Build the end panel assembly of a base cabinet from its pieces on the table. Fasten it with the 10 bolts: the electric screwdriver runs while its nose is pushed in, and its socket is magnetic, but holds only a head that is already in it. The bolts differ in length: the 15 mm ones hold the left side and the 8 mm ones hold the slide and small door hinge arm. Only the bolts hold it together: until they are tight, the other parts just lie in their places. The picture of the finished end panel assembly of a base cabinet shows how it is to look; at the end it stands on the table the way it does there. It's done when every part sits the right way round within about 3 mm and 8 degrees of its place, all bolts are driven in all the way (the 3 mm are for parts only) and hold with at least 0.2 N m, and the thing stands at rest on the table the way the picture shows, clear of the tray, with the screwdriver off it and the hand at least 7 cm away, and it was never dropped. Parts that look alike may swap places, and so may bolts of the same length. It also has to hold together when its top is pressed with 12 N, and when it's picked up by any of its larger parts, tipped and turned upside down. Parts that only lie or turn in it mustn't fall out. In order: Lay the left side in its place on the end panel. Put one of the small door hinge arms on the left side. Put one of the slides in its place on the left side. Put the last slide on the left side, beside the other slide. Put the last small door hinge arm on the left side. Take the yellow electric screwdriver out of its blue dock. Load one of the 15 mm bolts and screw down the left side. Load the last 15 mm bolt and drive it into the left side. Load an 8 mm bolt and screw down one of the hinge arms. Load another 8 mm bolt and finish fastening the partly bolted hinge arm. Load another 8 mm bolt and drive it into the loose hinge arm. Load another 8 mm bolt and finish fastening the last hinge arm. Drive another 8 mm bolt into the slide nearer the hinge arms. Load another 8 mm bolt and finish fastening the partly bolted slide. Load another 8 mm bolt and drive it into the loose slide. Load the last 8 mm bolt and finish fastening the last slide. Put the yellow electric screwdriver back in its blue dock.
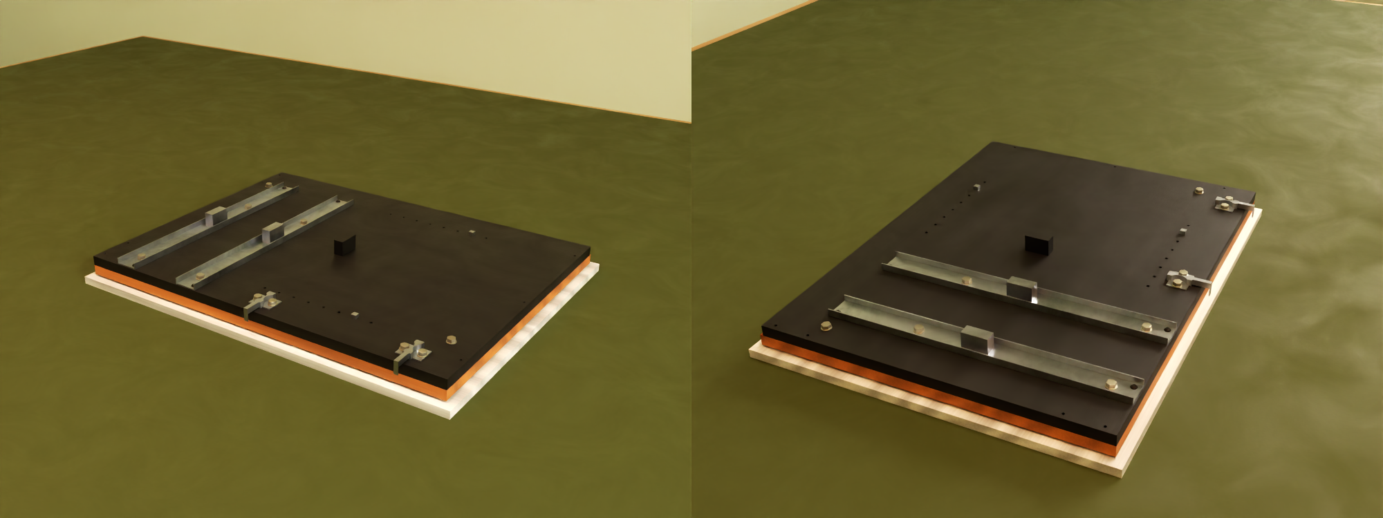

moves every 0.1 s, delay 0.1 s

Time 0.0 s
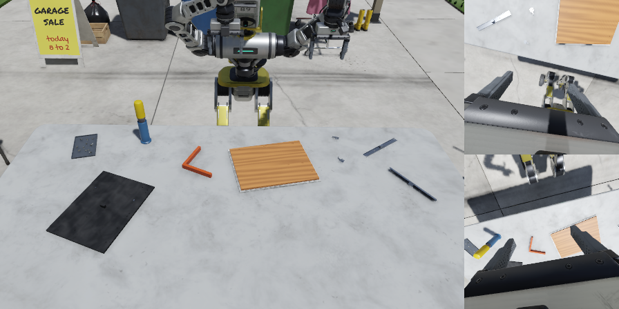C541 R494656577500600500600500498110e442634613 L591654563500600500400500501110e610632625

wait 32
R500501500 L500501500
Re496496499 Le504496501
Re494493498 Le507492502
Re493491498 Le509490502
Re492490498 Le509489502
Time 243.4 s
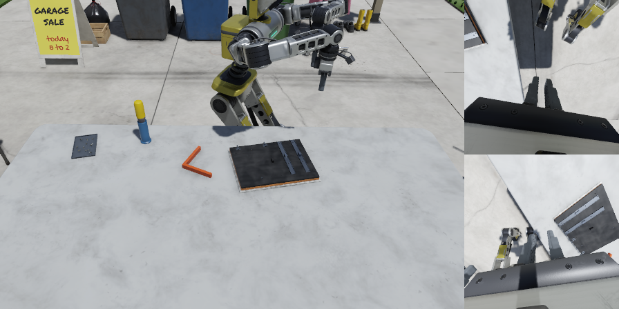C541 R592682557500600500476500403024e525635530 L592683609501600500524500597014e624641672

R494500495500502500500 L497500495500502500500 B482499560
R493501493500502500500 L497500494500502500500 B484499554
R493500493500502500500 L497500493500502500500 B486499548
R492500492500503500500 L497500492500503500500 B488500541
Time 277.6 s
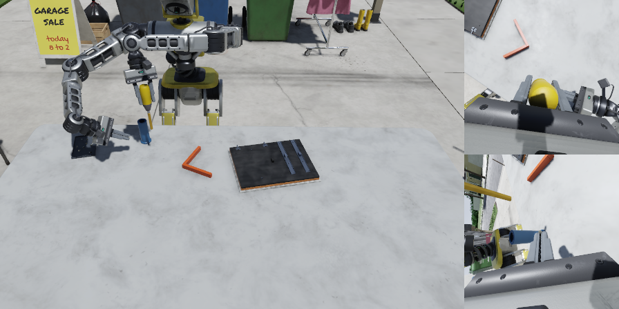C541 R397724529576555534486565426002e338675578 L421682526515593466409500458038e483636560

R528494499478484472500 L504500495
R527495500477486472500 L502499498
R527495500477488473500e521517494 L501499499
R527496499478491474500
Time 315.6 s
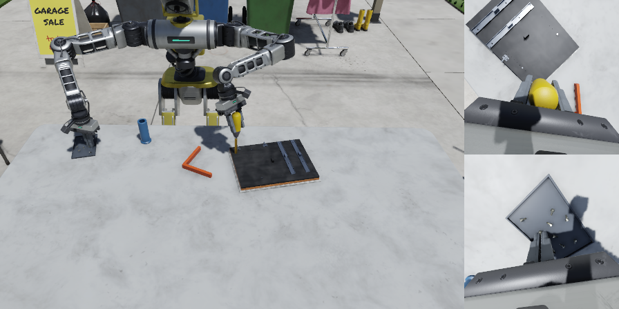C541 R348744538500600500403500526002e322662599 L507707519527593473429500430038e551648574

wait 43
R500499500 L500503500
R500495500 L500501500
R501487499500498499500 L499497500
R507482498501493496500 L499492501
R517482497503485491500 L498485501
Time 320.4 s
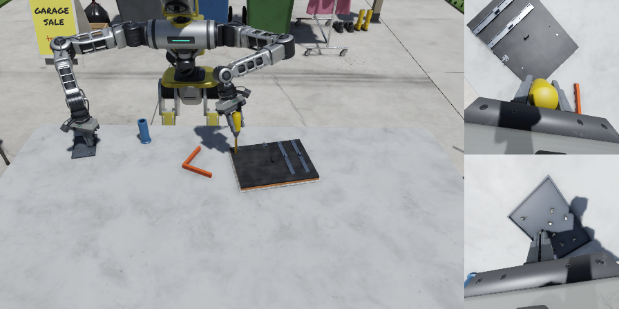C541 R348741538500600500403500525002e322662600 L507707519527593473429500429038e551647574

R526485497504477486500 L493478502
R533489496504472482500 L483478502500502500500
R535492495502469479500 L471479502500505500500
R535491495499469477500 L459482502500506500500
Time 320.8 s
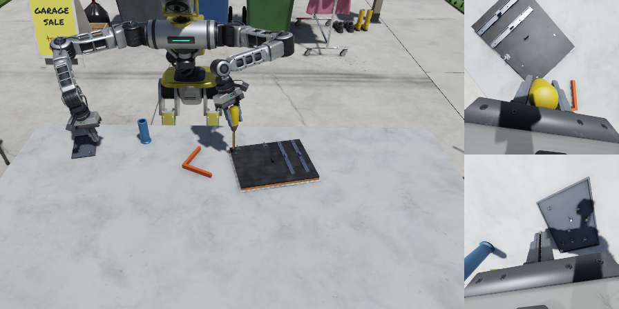C541 R359735537518598509402519494002e323661597 L503699520526593473428500430038e550644574

R535490496497470476500 L452484502500506500500
R536490496495470475500 L449484503500507500500
R537490496493471475500 L449484504500507500500e463487484
R536490495491473474500 L453485504500506500500
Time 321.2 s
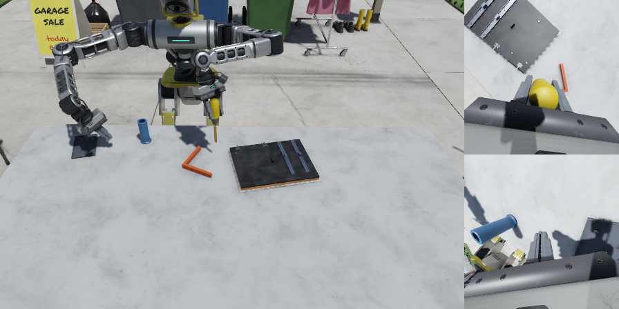C541 R377730535549584522433553447002e329667588 L480691521523593471421500439038e532638564

R535490495489475473500 L456486503500506500500
R534491495487477472500 L454488503500507501500
R534492494485478471500 L452490504499507501500
R533494493484480471500 L452491505499507500500
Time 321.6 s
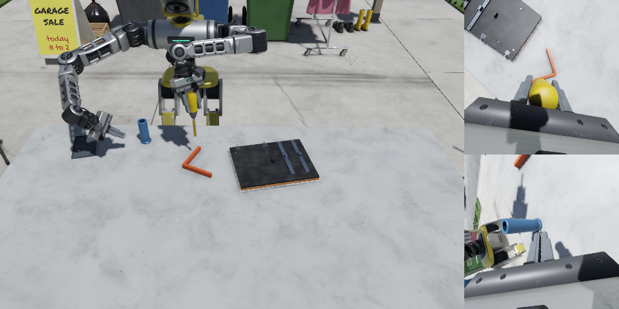C541 R391726533568567531476560423002e334672583 L463686522520593469416500446038e520636560

R532494493483483471500 L452491505500507500500
R531493494482485470500 L452493505500507500500
R532494495481487470500 L455495505500506501500
R533496495481490470500 L461498503500504501500
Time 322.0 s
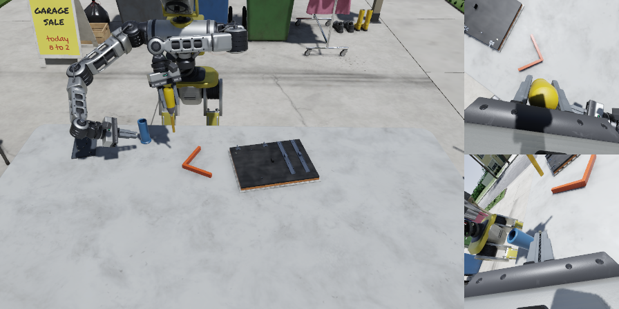C541 R407722530585537539527533410002e346685576 L438683524517593467410501456038e498634558

R532497495483493474500 L469500501
R529498495488496483500 L475500501
R524498496494498491500 L481500502
R514499498 L489499501
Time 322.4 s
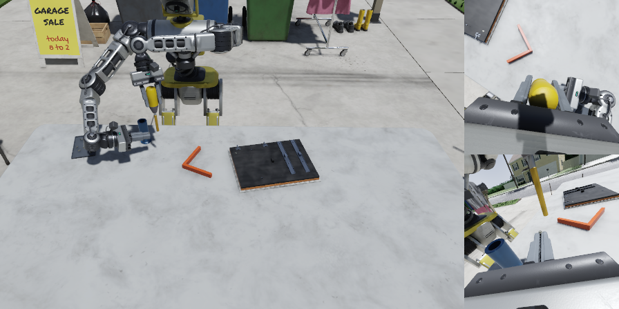C541 R420721528590516541541502409002e357691572 L425683524516593467409500458038e486635560

R506500500499500499500 L495499500
hold
R500500500
hold
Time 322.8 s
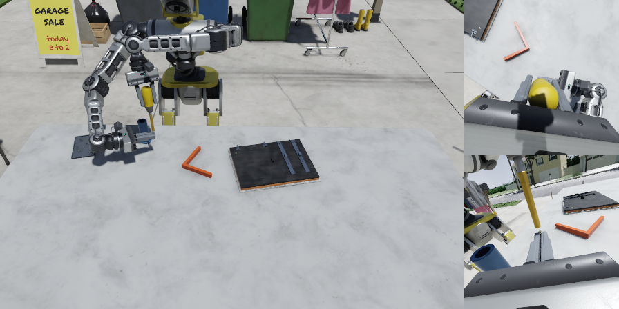C541 R423721527590515541542500409002e357692572 L423683524515593466409500458038e485635560

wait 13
L500500500
L500501500
L500504500
L499506500
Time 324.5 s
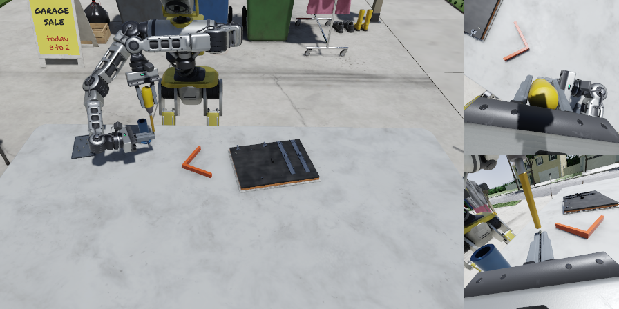C541 R423721527590515541542500409002e357692572 L423684524515593466409500458038e485635560

L499505500
L499503500
L499503500
L499504500
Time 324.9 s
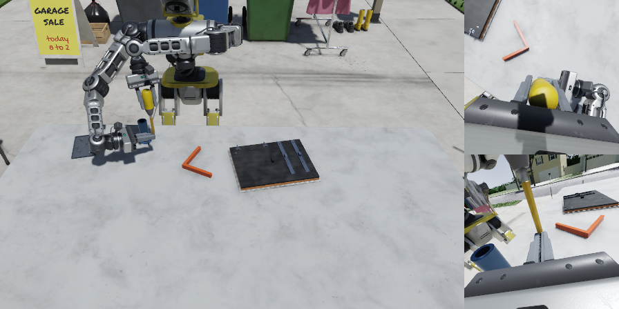C541 R422721527590515541542500409002e357692572 L423686524516593466409500458038e485636559

L500505500
L500506500
L500506500
L500505500
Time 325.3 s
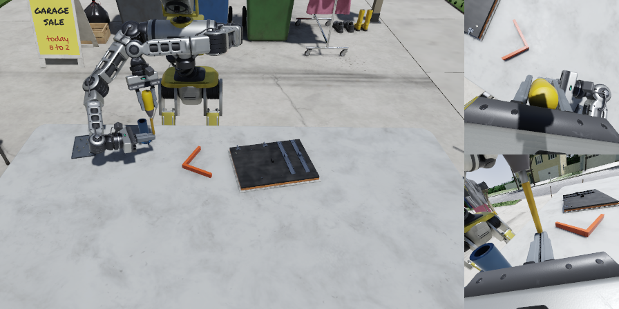C541 R422721527590516541541500409002e357692572 L423687524516593466409500458038e485637559

L500504500
hold
hold
hold
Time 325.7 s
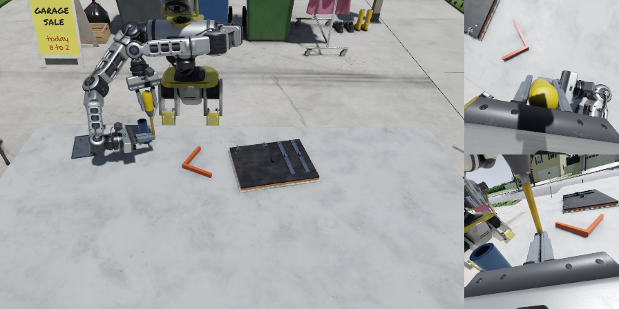C541 R422721527590516541541500409002e357692572 L423687524516593467409500458038e485637559

hold
hold
hold
hold
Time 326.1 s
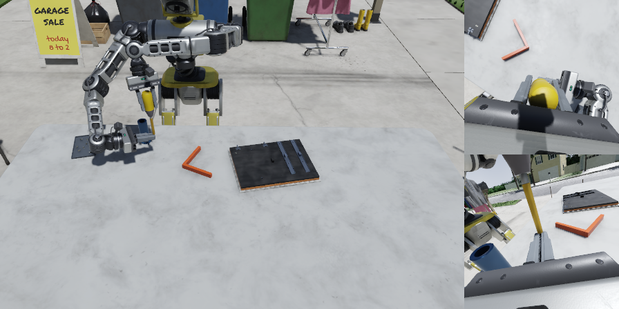C541 R422721527590516541541500409002e357692572 L423687524516593467409500458038e485637559

hold
hold
hold
hold
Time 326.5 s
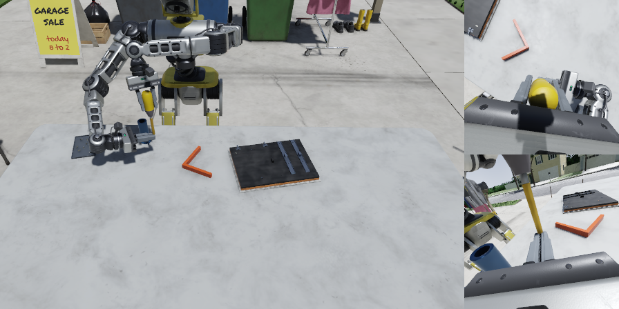C541 R423721527590516541541500409002e357692572 L423687524516593466409500458038e485637559

hold
hold
hold
hold
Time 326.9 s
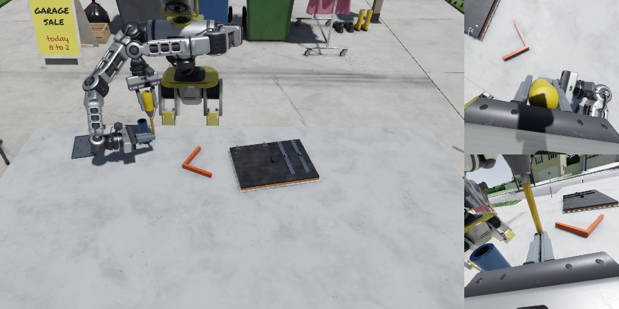C541 R423721527590516541541500409002e357692572 L423687524516593466409500458038e485637559

R501498500500500499514
R501498500500500499512
L498504502500501501500
R501498501 L498502501
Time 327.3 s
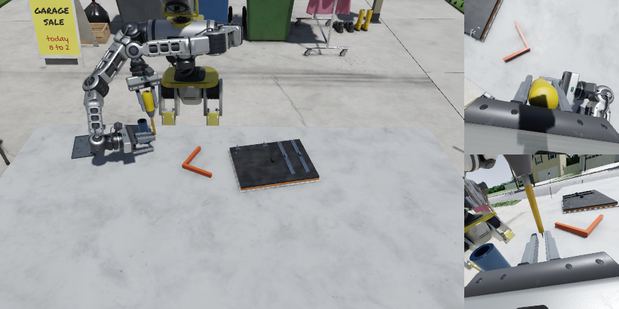C541 R423720527590515541542499409014e357691572 L423688524516593466409500458038e485637559

hold
L500496500
L500495500
R498501500 L501493500
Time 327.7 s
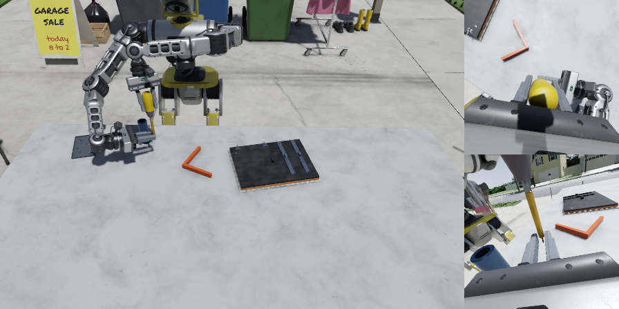C541 R423720527590515541541500409014e357692572 L423688524516593466409500458038e485637559

R495500498500500501500 L502492500
R486498494 L508492499
R478497492500500503496 L517494497
R470499494500501511500 L531495494
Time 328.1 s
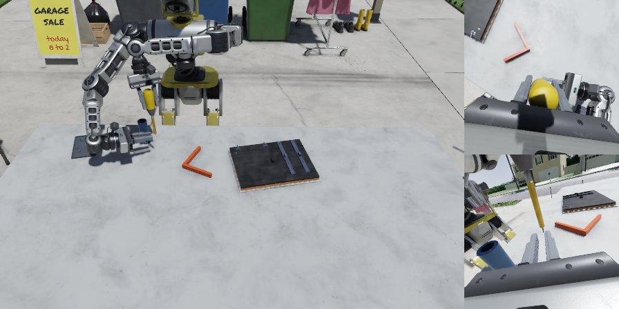C541 R417720525590517541541501409010e357690571 L427685523516593466409500458038e489636559

R462503498501502521500 L542496491
R453507503500505531500e462470512 L546498490
R446510505499507537500 L546500491
R443511506498510538500 L547500492
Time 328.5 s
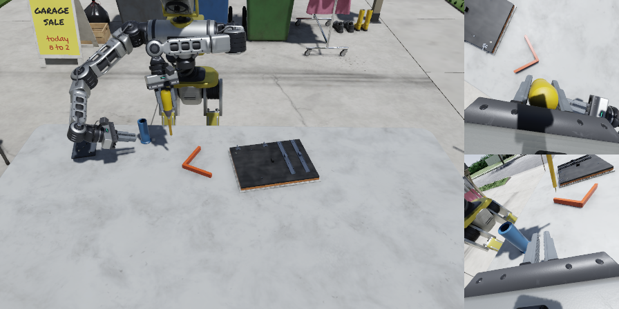C541 R400722525580548536534514407010e347682573 L444684520515593465409500458038e503635558

R445512506497511538500 L550499491
R443514505496513538500 L551499489
R440515503494515538500 L551500488
R440515503492516536500 L552500489
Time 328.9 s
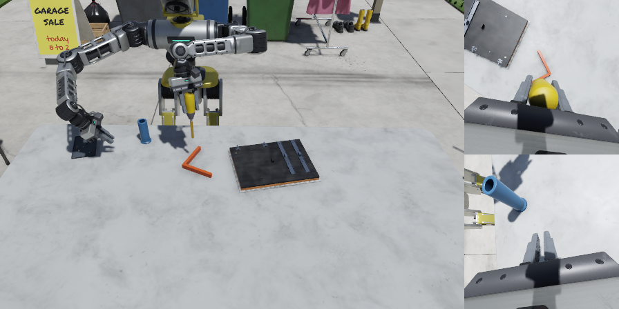C541 R375728527545587520504521402010e333669583 L466684516515593466409500458038e522636561

R444514502491515532500 L552499490
R448512502492512525500 L551500492
R454510502493509518500 L549502493e533504519
R469507501496505510500 L549503492
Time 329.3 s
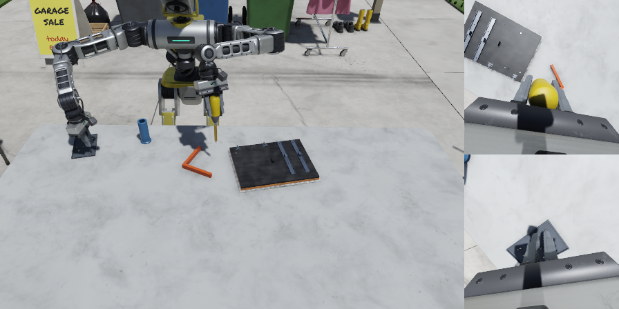C541 R349735528503600502477502403010e325664594 L491685511515593466409500458038e543639570

R486504501 L551502489
L552503488
R499500500 L550503489
L549503491500499500500
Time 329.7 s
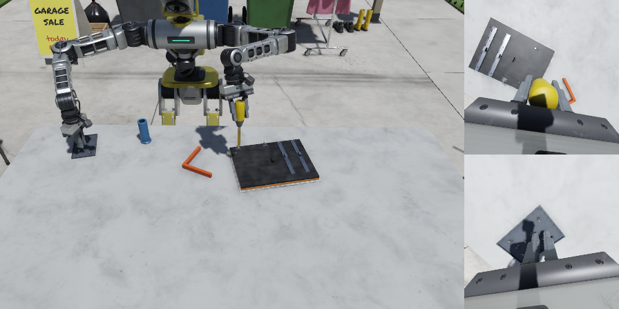C541 R345736528500600501475501403010e324664595 L514687507515593466409500458038e554643578

L549503492
L550504491
L550504489
L549504488e508503510
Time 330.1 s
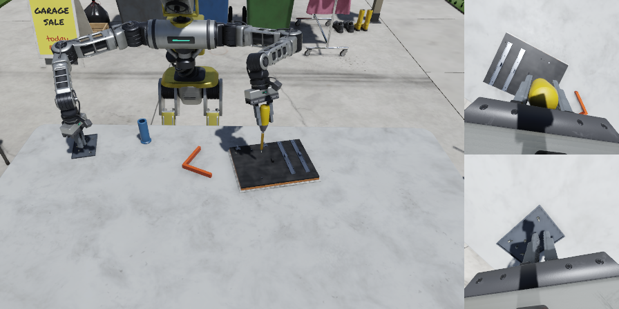C541 R345736528501600501475501403010e324664595 L534689503516593466409500458038e560646584

L548503489
L549503490
L549504490
L548506490
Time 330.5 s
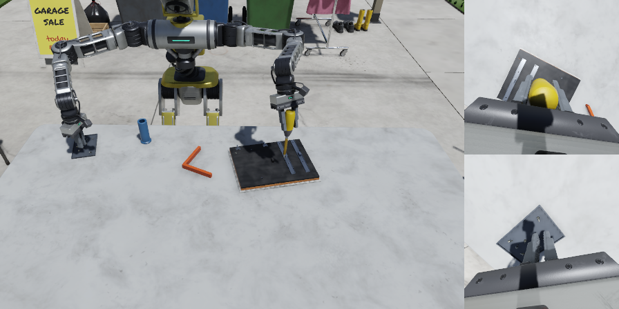C541 R345736528501600501475501403010e324664595 L556691498516593466409500458038e562648587

L546508489
L543509491
L538509493
L525510495
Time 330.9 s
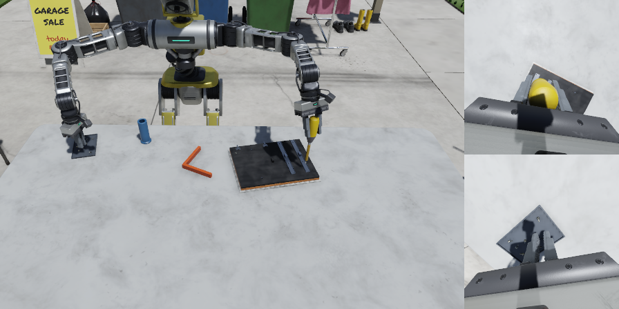C541 R345736528501600501475501403010e324664595 L578696494516593466409500458038e561651585

L512511496
L503508498
L500503499
L499500500
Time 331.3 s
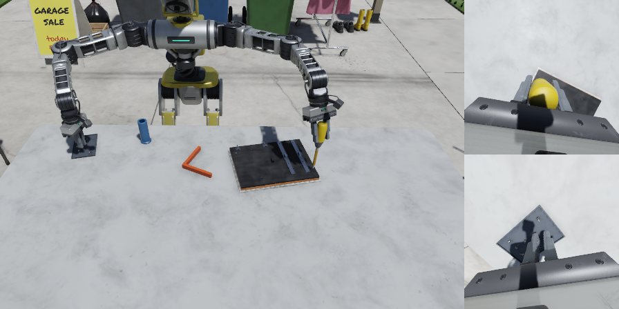C541 R345736528501600501475501403010e324664595 L581700493516593466409500458038e560652583

hold
hold
hold
hold
hold
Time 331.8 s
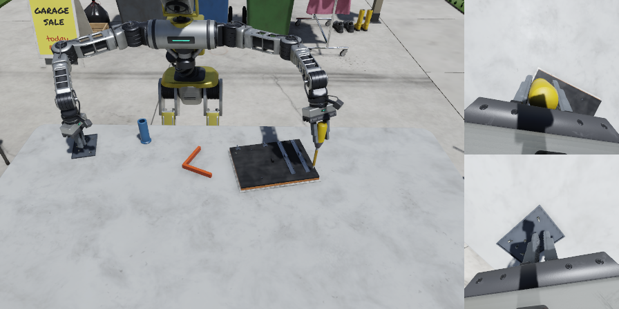C541 R345736528501600501475501403010e324664595 L581700493516593466409500458038e560653583

hold
hold
hold
hold
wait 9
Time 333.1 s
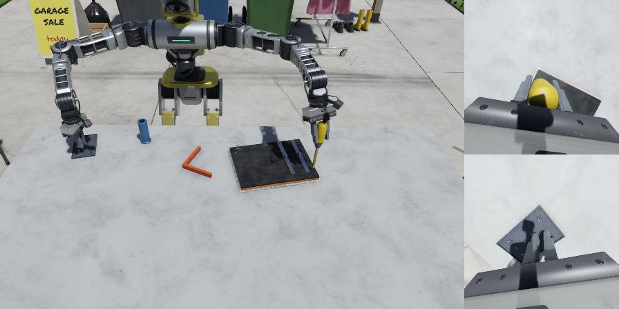C541 R345736528501600501475501403010e324664595 L581700493516593466409500458038e560653583

hold
hold
hold
hold
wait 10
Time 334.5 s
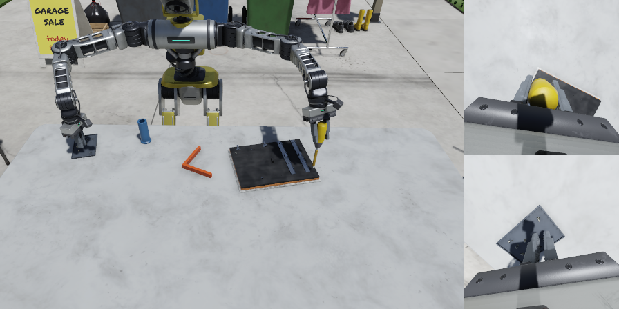C541 R345736528501600501475501403010e324664595 L581700493516593466409500458038e560653583

hold
hold
hold
hold
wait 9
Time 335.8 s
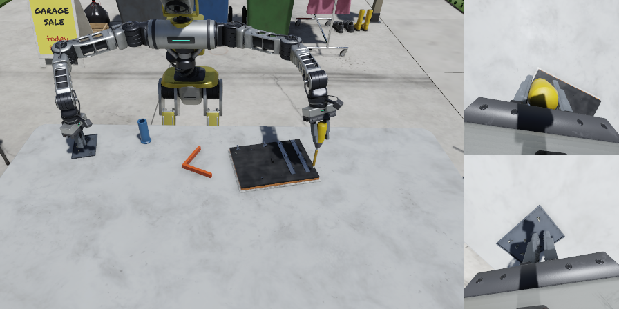C541 R345736528501600501475501403010e324664595 L581700493516593466409500458038e560653583

hold
hold
hold
hold
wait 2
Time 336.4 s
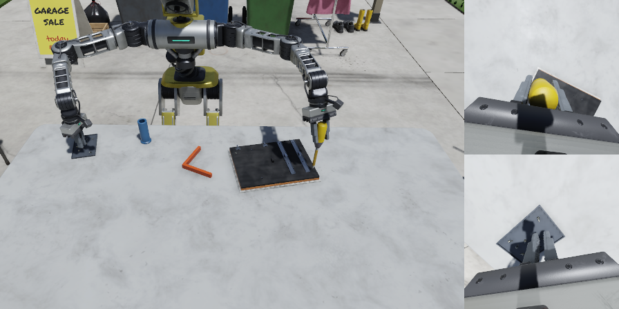C541 R345736528501600501475501403010e324664595 L581700493516593466409500458038e560653583

hold
hold
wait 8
L500500501
L499502501
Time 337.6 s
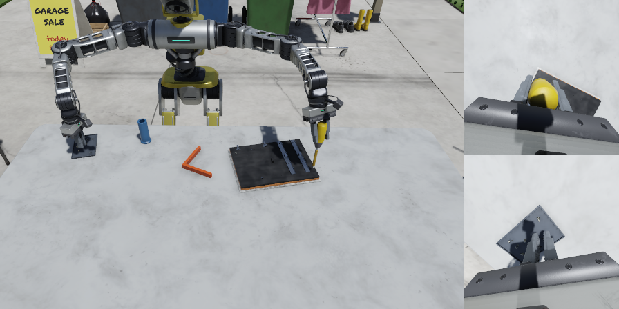C541 R345736528501600501475501403010e324664595 L581700493516593466409500458038e560653583

L499504501
L499505500
L499505500
L499504500
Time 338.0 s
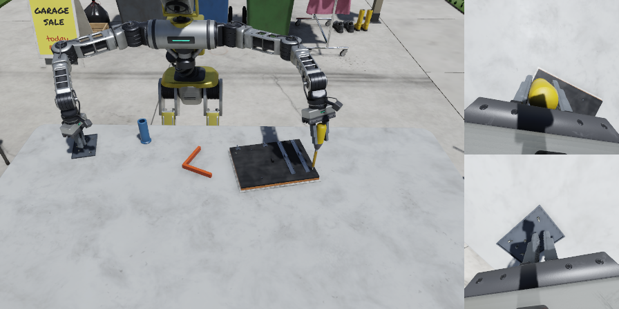C541 R345736528501600501475501403010e324664595 L581702493516593466409500457038e560653583

L499503501
L500502501
hold
hold
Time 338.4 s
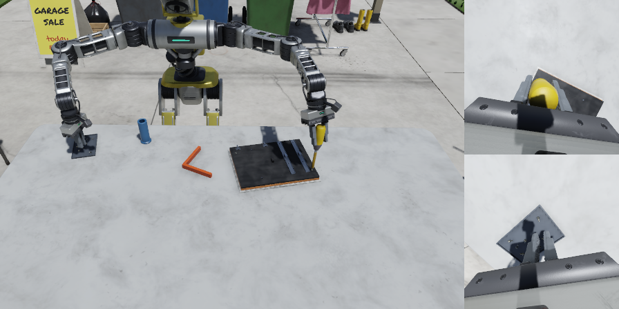C541 R345736528501600501475501403010e324664595 L581703493516592465409500458038e561654584

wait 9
L500501500
L500500501
L500498501
L500497501
L501496500
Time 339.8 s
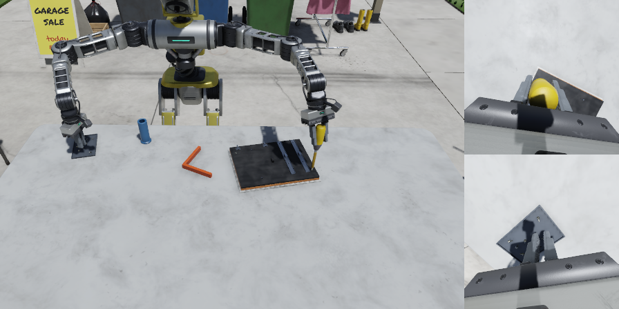C541 R345736528501600501475501403010e324664595 L581703494516593466409500457038e561654584

L501497499
L501500500
L500503500
L500503500
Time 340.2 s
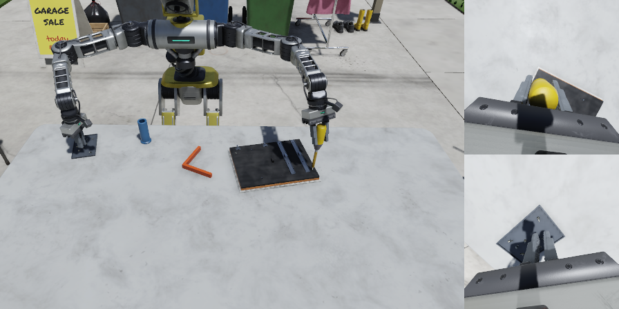C541 R345736528501600501475501403010e324664595 L581703493516593466409500457038e560654584

L500502500
hold
hold
hold
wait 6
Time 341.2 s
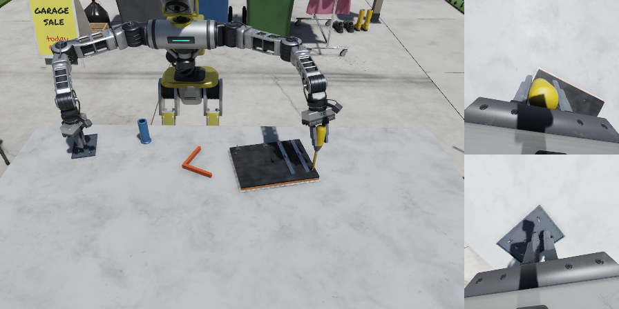C541 R345736528501600501475501403010e324664595 L581704493516593466409500458038e560654584

hold
L500499501
L500500501
L500501502
L500502501
L500503501
L500503500
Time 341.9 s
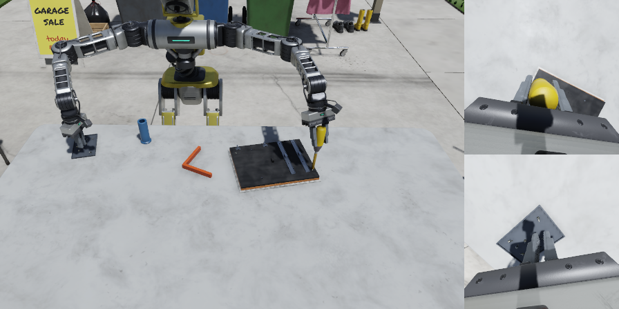C541 R345736528501600501475501403010e324664595 L581705494516592465409500458038e561654584

L500501501
L500502501
hold
hold
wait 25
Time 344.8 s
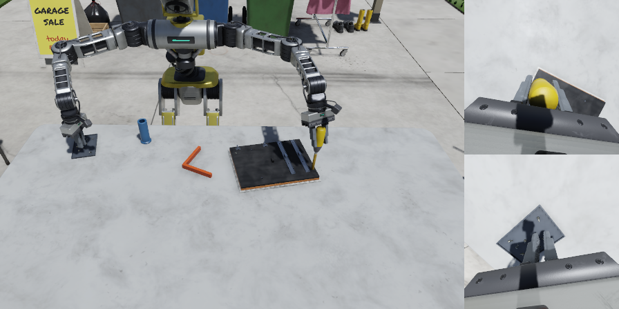C541 R345736528501600501475501403010e324664595 L581705494516592465409499458038e561655584

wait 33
R501501500
R504504500500499501500 L500502500
R507508499500498501500
R510512497500497500500 L500504500
R509514497e504502492 L500505501
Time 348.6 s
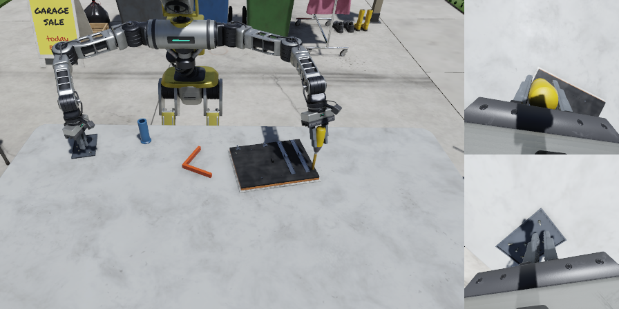C541 R348739528500600501478501402010e326666593 L581705494516592465409500457038e561655584

R505512498500499500500 L500506501e499499499
R502508499e502502498
R500505500 L500504501e500499499
R500504500 L500506501
